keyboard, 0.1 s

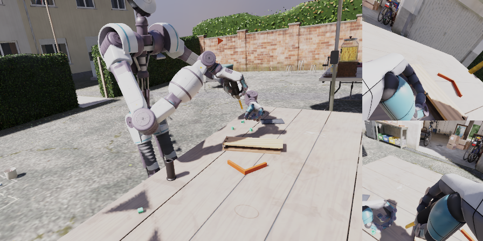R 276 288 1295, 20 93 31, 89 -4 -46, 25, tips 22 36 153, 33 80 153, 8 82 153. L 366 488 1383, -65 46 -60, -67 3 74, 0, tips 25 -50 132, 28 -67 134, 9 -55 83. Base. Camera 1352, -3 31 95, 99 11 0

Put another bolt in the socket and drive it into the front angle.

R> d10 f8 w13 x15 L> d1 r2 w1 k1 q4 j1
